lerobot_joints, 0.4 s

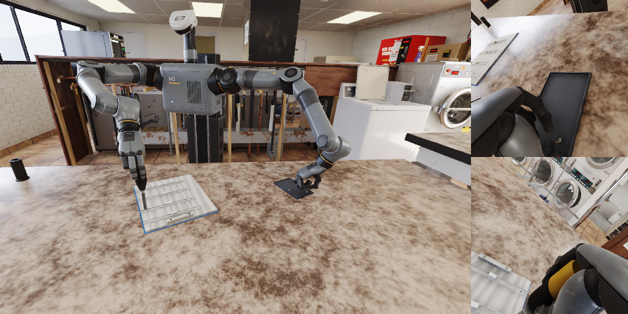R joints 87 39 -87 79 -103 41 -148, 612 67 919, 2 4 -100, 83 56 4, 27, tips 17 27 123, 26 70 125, 6 70 124, -14 42 56. L joints 29 96 -70 69 142 -72 -123, 313 624 782, -8 14 -99, -6 99 15, 1, tips 17 -34 107, 25 -59 109, 6 -44 75, -13 -40 67. Torso joints 635. Base. Camera 1150 526 1245, -90 -23 -38, -26 97 2
{"right_j1.pos": 86.5, "right_j2.pos": 39.2, "right_j3.pos": -87.3, "right_j4.pos": 78.8, "right_j5.pos": -103.1, "right_j6.pos": 40.6, "right_j7.pos": -147.6, "right_grip.pos": 28, "right_thumb_x.pos": 17.0, "right_thumb_y.pos": 26.8, "right_thumb_z.pos": 123.1, "right_index_x.pos": 25.7, "right_index_y.pos": 70.4, "right_index_z.pos": 124.5, "right_middle_x.pos": 5.6, "right_middle_y.pos": 69.6, "right_middle_z.pos": 123.8, "right_ring_x.pos": -13.5, "right_ring_y.pos": 42.4, "right_ring_z.pos": 56.4, "left_j1.pos": 29.3, "left_j2.pos": 95.5, "left_j3.pos": -69.9, "left_j4.pos": 69.0, "left_j5.pos": 141.8, "left_j6.pos": -71.8, "left_j7.pos": -122.9, "left_grip.pos": 1, "left_thumb_x.pos": 17.5, "left_thumb_y.pos": -33.9, "left_thumb_z.pos": 107.2, "left_index_x.pos": 25.1, "left_index_y.pos": -59.3, "left_index_z.pos": 109.1, "left_middle_x.pos": 5.6, "left_middle_y.pos": -43.7, "left_middle_z.pos": 74.9, "left_ring_x.pos": -13.1, "left_ring_y.pos": -40.3, "left_ring_z.pos": 66.6, "t1.pos": 635.1, "forward.pos": 0.0, "left.pos": 0.0, "turn_left.pos": 0.0}

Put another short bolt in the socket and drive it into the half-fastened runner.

{"right_j1.pos": 86.3, "right_j2.pos": 39.1, "right_j3.pos": -87.5, "right_j4.pos": 79.0, "right_j5.pos": -103.7, "right_j6.pos": 40.3, "right_j7.pos": -147.0, "right_grip.pos": 12, "right_thumb_x.pos": 21.2, "right_thumb_y.pos": 59.8, "right_thumb_z.pos": 110.1, "right_index_x.pos": 25.6, "right_index_y.pos": 53.2, "right_index_z.pos": 119.7, "right_middle_x.pos": 4.6, "right_middle_y.pos": 53.6, "right_middle_z.pos": 117.8, "right_ring_x.pos": -13.4, "right_ring_y.pos": 42.5, "right_ring_z.pos": 56.3, "left_j1.pos": 29.3, "left_j2.pos": 95.6, "left_j3.pos": -69.9, "left_j4.pos": 69.0, "left_j5.pos": 141.8, "left_j6.pos": -71.8, "left_j7.pos": -123.0, "left_grip.pos": 1, "left_thumb_x.pos": 17.5, "left_thumb_y.pos": -33.8, "left_thumb_z.pos": 107.2, "left_index_x.pos": 25.3, "left_index_y.pos": -59.0, "left_index_z.pos": 108.8, "left_middle_x.pos": 5.6, "left_middle_y.pos": -43.7, "left_middle_z.pos": 75.0, "left_ring_x.pos": -13.2, "left_ring_y.pos": -40.3, "left_ring_z.pos": 66.6, "t1.pos": 635.3, "forward.pos": 0.0, "left.pos": 0.0, "turn_left.pos": 0.0}
